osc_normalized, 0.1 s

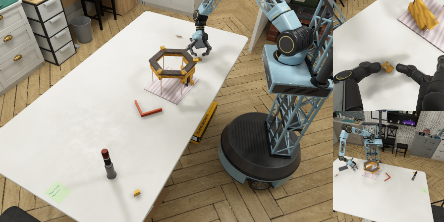R 548 -293 38, -8 66 -75, 98 20 8, 36, tips 0 -30 158, 30 124 157, 0 29 160, -30 124 157. Base. Camera 581 1306 1154, 9 -67 -73, -99 -13 0

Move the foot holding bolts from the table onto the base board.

[0.003, 0.004, -0.004, -0.114, -0.045, 0.133, 0.53, 0.000, 0.000, 0.000, 0.000, 0.000, 0.000, 0.000, 0.000, 0.000, 0.000, 0.000, 0.000, 0.000, 0.000, 0.000]
